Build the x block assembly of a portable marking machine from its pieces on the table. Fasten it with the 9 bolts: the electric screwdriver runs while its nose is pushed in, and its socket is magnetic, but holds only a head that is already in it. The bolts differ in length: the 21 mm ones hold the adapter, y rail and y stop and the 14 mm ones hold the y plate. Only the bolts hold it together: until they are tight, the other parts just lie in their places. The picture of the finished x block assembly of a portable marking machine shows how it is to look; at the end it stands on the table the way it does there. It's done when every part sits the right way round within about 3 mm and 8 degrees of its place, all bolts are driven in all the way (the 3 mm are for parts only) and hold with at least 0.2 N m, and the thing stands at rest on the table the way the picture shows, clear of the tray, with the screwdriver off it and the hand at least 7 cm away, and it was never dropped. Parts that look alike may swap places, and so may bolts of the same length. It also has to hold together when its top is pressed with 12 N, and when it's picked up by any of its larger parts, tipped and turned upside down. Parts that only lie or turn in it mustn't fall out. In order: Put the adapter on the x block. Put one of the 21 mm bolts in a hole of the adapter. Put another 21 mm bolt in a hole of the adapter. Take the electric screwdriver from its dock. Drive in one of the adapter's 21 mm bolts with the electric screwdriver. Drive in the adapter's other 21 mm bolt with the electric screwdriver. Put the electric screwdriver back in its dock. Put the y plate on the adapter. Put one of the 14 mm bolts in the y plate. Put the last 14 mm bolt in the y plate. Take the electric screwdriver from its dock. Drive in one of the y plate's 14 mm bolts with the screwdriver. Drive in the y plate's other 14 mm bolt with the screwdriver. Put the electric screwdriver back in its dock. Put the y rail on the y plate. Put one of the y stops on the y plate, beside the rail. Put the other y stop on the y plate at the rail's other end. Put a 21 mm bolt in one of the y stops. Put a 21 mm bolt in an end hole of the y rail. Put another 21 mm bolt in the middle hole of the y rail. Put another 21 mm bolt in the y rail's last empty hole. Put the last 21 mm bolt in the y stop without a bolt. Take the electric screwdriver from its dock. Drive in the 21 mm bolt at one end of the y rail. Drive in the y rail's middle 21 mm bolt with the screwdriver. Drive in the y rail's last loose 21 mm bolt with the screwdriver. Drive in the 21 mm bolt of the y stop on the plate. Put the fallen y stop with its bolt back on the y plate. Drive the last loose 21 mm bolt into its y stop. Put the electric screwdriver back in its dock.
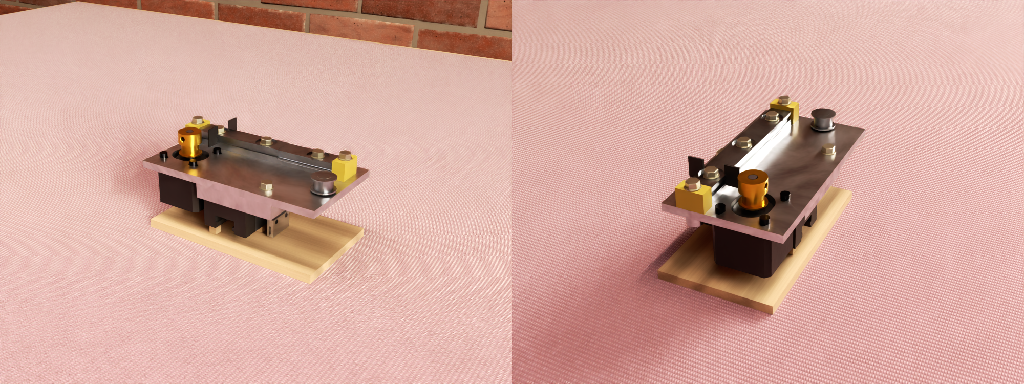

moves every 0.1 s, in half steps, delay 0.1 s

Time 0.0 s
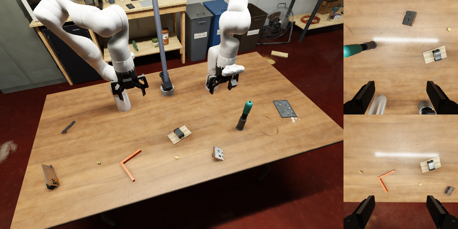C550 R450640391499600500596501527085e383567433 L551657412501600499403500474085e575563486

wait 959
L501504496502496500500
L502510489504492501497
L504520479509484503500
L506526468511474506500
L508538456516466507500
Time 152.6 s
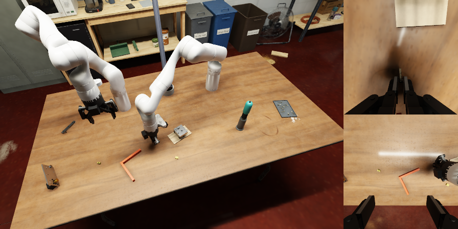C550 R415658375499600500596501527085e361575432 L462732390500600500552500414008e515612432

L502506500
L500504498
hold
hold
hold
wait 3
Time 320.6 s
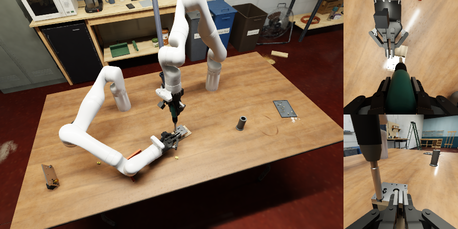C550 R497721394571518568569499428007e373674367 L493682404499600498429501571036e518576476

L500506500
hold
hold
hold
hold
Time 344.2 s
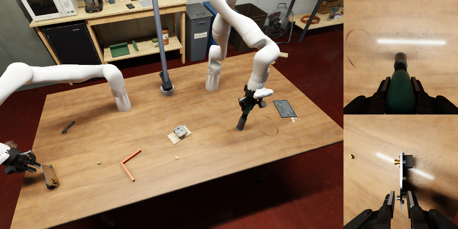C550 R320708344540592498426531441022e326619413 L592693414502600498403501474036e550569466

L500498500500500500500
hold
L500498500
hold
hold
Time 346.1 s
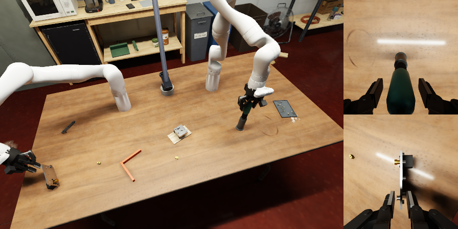C550 R320708344540592498426531441022e326619413 L592689414502600498403501474062e550569468

L498434502
L500434500
L502442500
L502456500
L500470500
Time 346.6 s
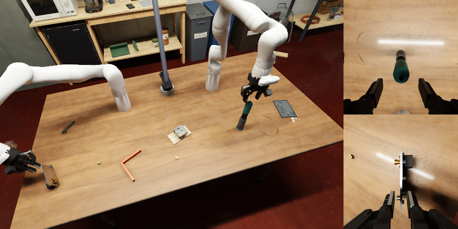C550 R320708344540592498426531441022e326619413 L593673414502600497403501474062e551565477

L500484500
hold
hold
hold
hold
hold
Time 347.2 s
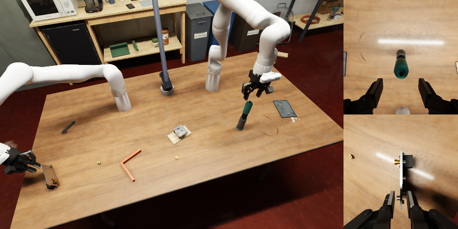C550 R320708344540592498426531441022e326619413 L593670414502600498403501474062e552565478

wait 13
R500502500
R500506500
R502516502
R507528503
R511534502
R512532500498502500500
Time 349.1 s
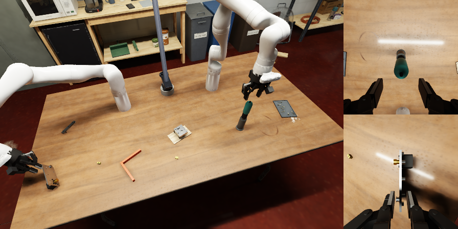C550 R320711344540592498426531441022e325619413 L593670414502600498403501474062e552565478

R510528500
R508520499
R508514499
R506510497
R502508500
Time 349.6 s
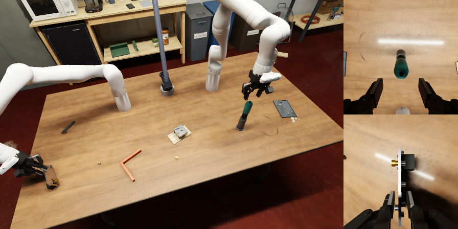C550 R323718344540592497425531441022e325620413 L593670414502600498403501474062e552565478

hold
hold
R500500500500500500479
hold
hold
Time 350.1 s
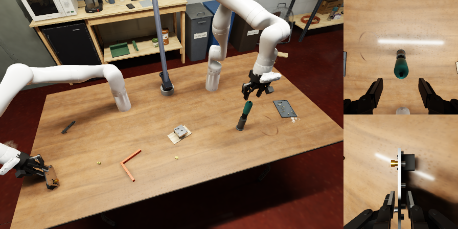C550 R323719344540592497425531441022e325620413 L593670414502600498403501474062e552565478

hold
hold
hold
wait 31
R500498500
R500492500
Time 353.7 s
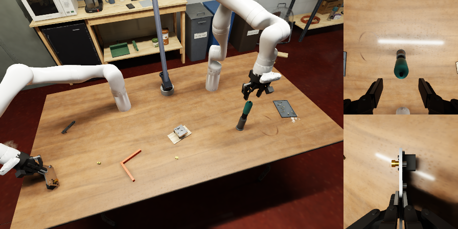C550 R323719344540591497425531441005e325620413 L593670414502600498403501474062e552565478

R502482500
R502468500
R506454499
R514448501
R530446507502502500500
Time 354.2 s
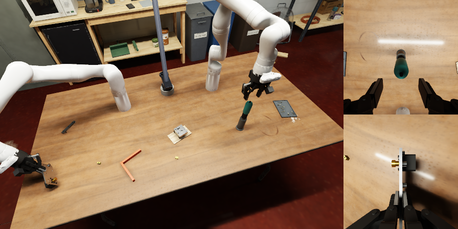C550 R324714345540592497425531441005e326617414 L593670414502600498403501474062e552565478

R549448514502504500500
R566450517502506500500
R579454520504506499500
R585456523504506499500
R588454525504506499500
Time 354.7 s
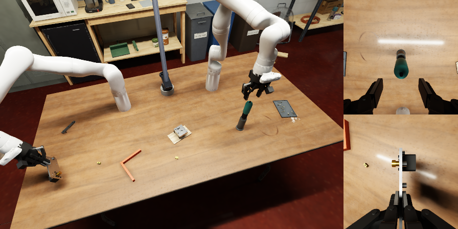C550 R338701348539592498423531445005e334602419 L593670414502600498403501474062e552565478

R586454525504508499500
R587458523504508499500e545446526
R587464523504506499500
R585464523506506499500
R585462523504508499500
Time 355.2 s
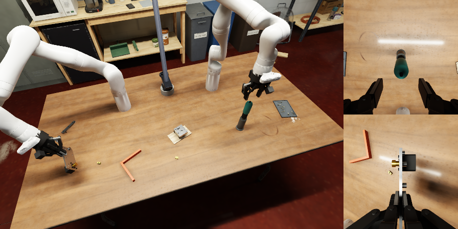C550 R361691355538593499419533452005e346586426 L593670414502600498403501474062e552565478

R585462523504508499500
R585464521504506499500
R585468523506506499500
R588470525504508499500
R590472524504508499500e547470524
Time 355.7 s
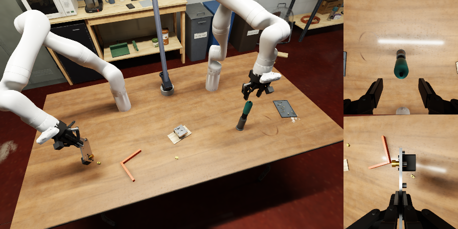C550 R384682361538593501416534459005e361575432 L593670414502600498403501474062e552565478

R592470524504508499500
R594470524504506499500
R593470522504508499500
R591474522506508499500
R591472522504508499500
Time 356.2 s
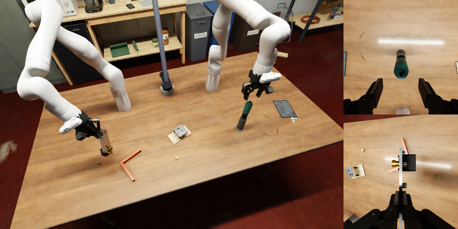C550 R408675368537593501412535467005e374568438 L593670414502600498403501474062e552565478

R590470524504508499500
R592472528504506497500
R594478528504506497500
R596482523504508497500e526494508 L496498499500500502500
R598482523504508499500 L489496496501500506500
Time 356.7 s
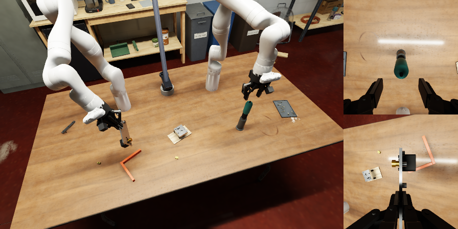C550 R432669375537593503410537475005e386564443 L593670414502600498403501474062e552565478

R596482525504508499500 L478492490502500510523
R597480529504508497500 L465486488501500518500
R595480530504508497500 L448480483503500526500
R596482525506508497500 L433478479504498534500
R595484519504508497500 L418480474503498540500
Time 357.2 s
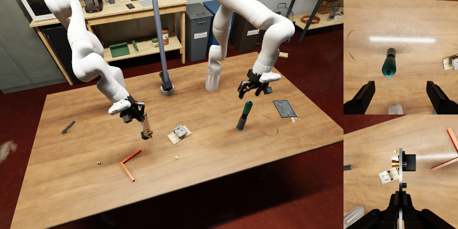C550 R458665383537593504409538484005e393562443 L585667411489599499404489474085e553565475

R593488518504508497500 L415480471502498544500
R593490522504508497500 L413484469504498544500
R592490524504508497500 L415486469504498544500
R592488526504508497500 L415488471502498546500
R590490524504506497500 L420492472502498546500
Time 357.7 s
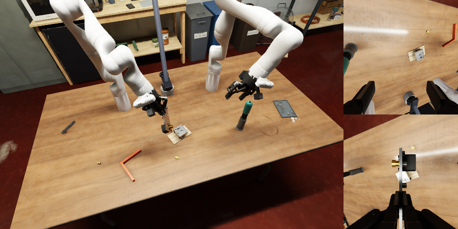C550 R483663389538592505408539492005e400563438 L563662403454589501415457471085e556570464

R585492521504506497500e531510468 L420500472502498546500
R571494520504506497500 L419506470502498546500
R555496521502506498500 L417510470502496544500
R537496514 L417512470502496544500
R523498506502502498500 L422514471501498540500
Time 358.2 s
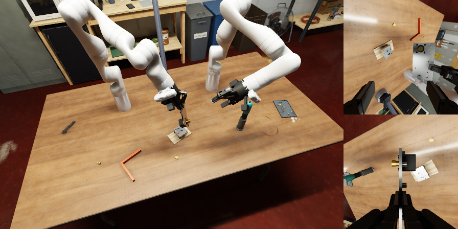C550 R503661395539592506408539499005e408566431 L541662395424565502438428469085e561577451

R510498500 L428518474500498535500
L436516481501498526500
L451516486501498516500e487522474
L462512493499498508500
L475510498
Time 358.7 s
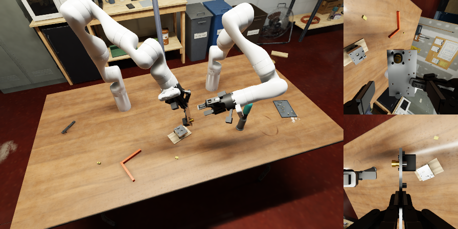C550 R506662396540591507408540500005e410566430 L524666389409542501459414468085e561585440

L486506502
L494502501
L498500500
hold
hold
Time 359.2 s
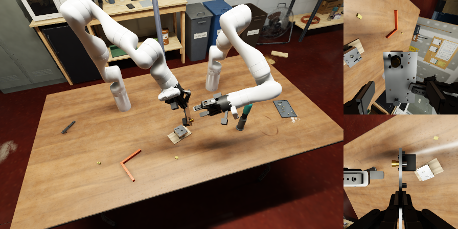C550 R506661396540591507408540500005e410566430 L520668389409541500461414468085e560586440

hold
L500500500500500502500
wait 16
L498500500
L492504499
L484508499
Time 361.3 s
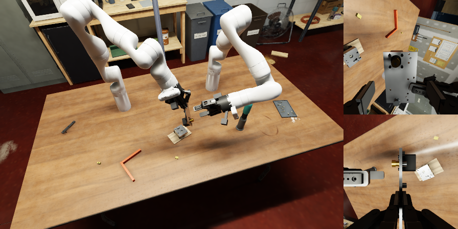C550 R506661396540591507408540500005e410566430 L520668389409540500462414468085e560586440

L474514501
L468516502500500502500
L464516502
L472514501
L478508502
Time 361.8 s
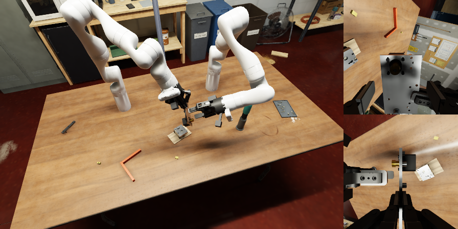C550 R506661396540591507408540500005e410566430 L513671389408540501462413468085e557587439

L486506502
L490504502
L494502501
hold
hold
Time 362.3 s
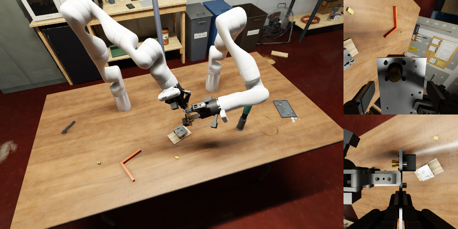C550 R506661396540591507408540500005e410566430 L509673389408540501462413467085e555587439

L500500500500500500460
L500500500500500500460
L500500500500500500460
L500502500500500500490
L500502500500500500490
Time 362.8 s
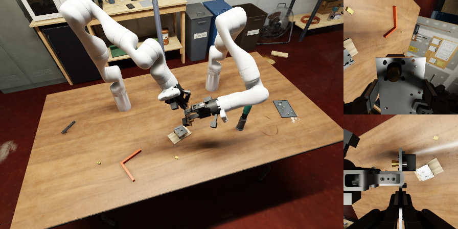C550 R506662396540591507408540500005e410566430 L509673390408540500462413467072e555587439

L500502500500500500490
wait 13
R500496500498500500515
R500498500
hold
hold
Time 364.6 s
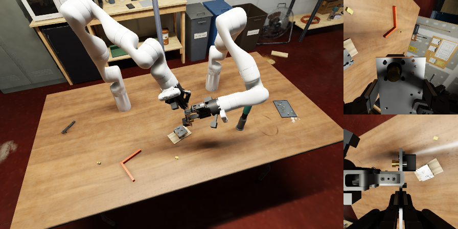C550 R506661396540591506408540500014e410566430 L509673389408540500462413467072e555587438

hold
hold
hold
R498498500
R498494500
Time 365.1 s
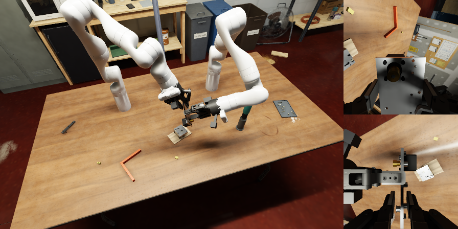C550 R506661396540592506408540500021e410566431 L509673389408540500462413468072e555587439

R495484497
R489474496
R483460497
R480450500
R479446498
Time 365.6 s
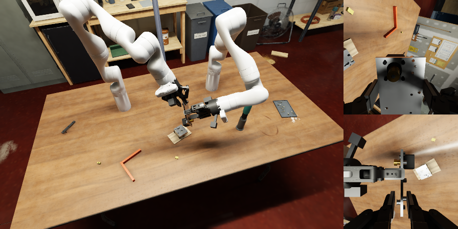C550 R503654395540591506408540500021e408565433 L509673389408540500462413468072e555587439

R479452498
R483464497
R489476498
R493488497
hold
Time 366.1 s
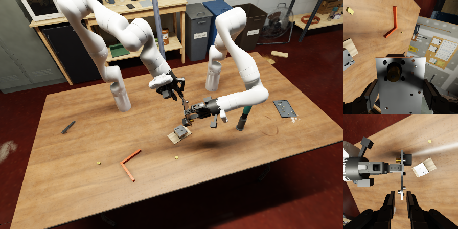C550 R499644395540591506408540500021e406563438 L509673389408540500462413468072e555587439

hold
hold
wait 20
R498500498
R495498495
R491498485
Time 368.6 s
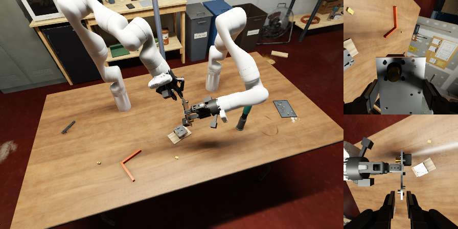C550 R498644394540592506408540500021e406563438 L509673389408540500462413468072e555587439

R486498470
R480502457 L500498500500502500500
R474506446 L500500502500504498500
R469512439 L500502502501506494500
R465518431e487518451 L496506503501510492500
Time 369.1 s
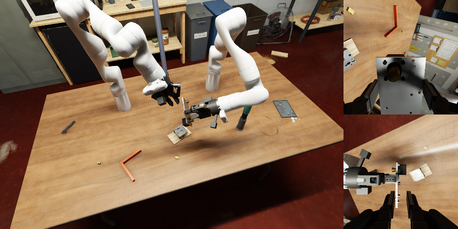C550 R494644384540592506408540500021e405564434 L509673390409541502460414468072e555587438

R463522431 L495508505498514488500
R461526432 L491512508497520482500
R462530436 L491512508496522478500
R464536437 L489514508496524478500
R469538443 L490516510496526478500
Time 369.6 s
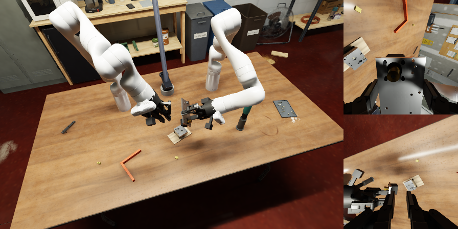C550 R484651366540591506408540500021e402569422 L507676391417554515444420478072e550588439

R473534452 L490516510494526479500
R479524463500500500500 L489516508492526479500
R488514476 L491518508492524479500
R494510487 L491518508490524479500
R499502494 L493518507488526480500
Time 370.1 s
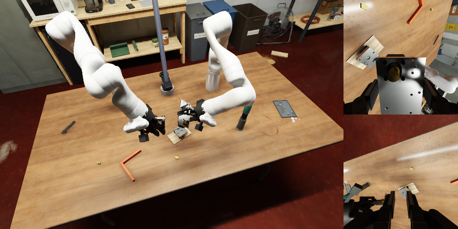C550 R479658356540591507408540500021e400574413 L505682394435570529426433497072e542590438

L493520507488526480500e457506508
L492524510488524480500
L490524510489524482500
L491522508487526482500
L491524508485526482500
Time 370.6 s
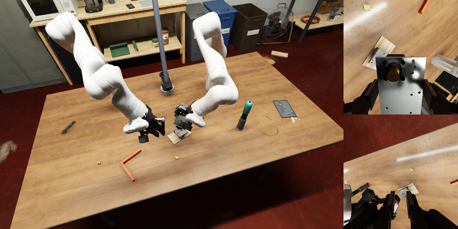C550 R479658356540591506408540500021e400574413 L503688396456583533418448523072e532591441

L489524508485526482500
L489524506483524485500
L489524504483524485500
L491526506481524485500
L491526506481526485500
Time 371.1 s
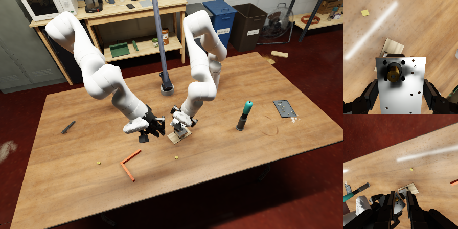C550 R479658356540591506408540500021e400574413 L500695398476593528420465548072e522591447

L491528506481526487500
L491528506481526487500
L491530506480524489500
L491528506478524490500
L493530505478524492500
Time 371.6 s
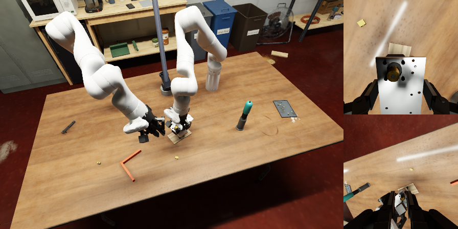C550 R479658356540591506408540500021e400574413 L498704399492599514431484571072e513589456

L491530508482522493500
L495532507485518495500
L495534505489514496500
L496534503491508496500
L498532500
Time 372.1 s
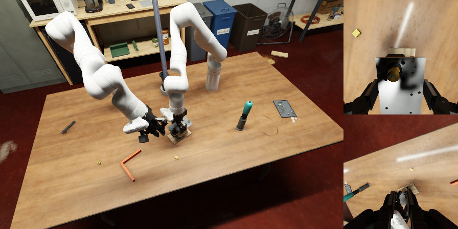C550 R479658356540591506408540500021e400574413 L496713400499600501444499583072e508587463

L498528502498502500500
L500522502
L500518500500500500500
L500510498
L500504498
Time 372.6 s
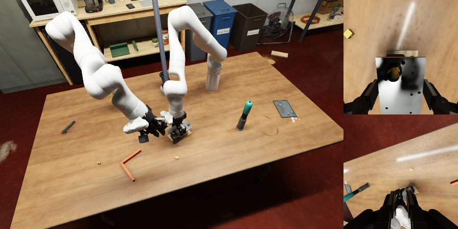C550 R479658356540591506408540500021e400574413 L496720401500600499445500583072e506590462

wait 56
L500498502
L502500502
L504502501
L504502501
L502504502
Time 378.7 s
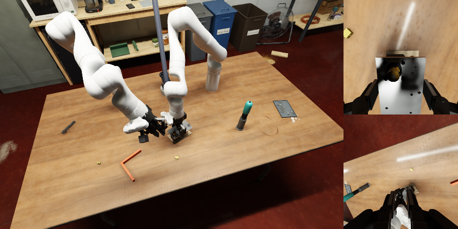C550 R479658356540591506408540500021e400574413 L496721401499600499445500583072e506591461

L500504500
L500504500
L500504500
L502506500
L502504498
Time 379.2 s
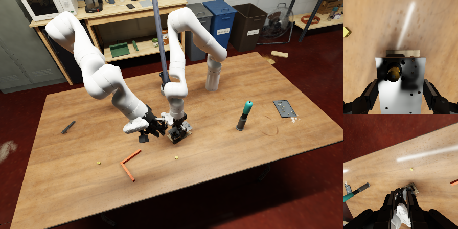C550 R479658356540591506408540500021e400574413 L496723401500600499444500583072e505591460

L502504500
L500504500
L500504500
L500504500
L500506500
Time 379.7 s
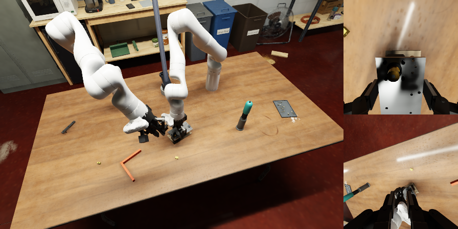C550 R479658356540591506408540500021e400574413 L496724401499600499444500583072e505592460

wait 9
L500506500500500500514
L500506500500500500509
hold
hold
hold
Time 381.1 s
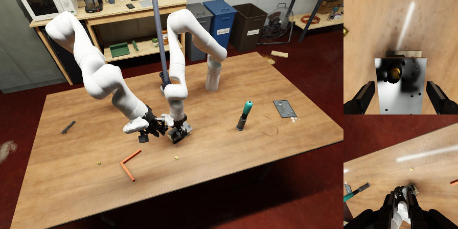C550 R479658356540591506408540500021e400574413 L496725400499600499444500583080e505593459

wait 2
L500498500
hold
L500494498
L500492498
L500486500
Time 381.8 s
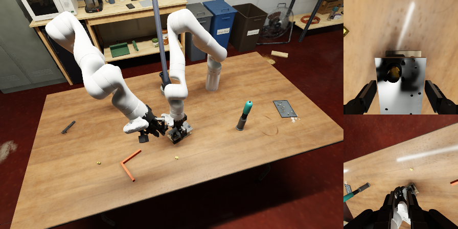C550 R479658356540591506408540500021e400574413 L496724401499600500444500583081e505592460

L500482502
L500474500
L502468500
L502460500
L500456500
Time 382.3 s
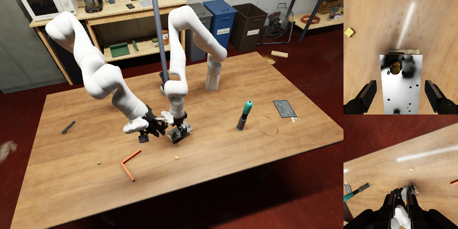C550 R479658356540591506408540500021e400574413 L496718400499600499444500583081e507589462

L500462500
L500474500
hold
L500494498
L500500500
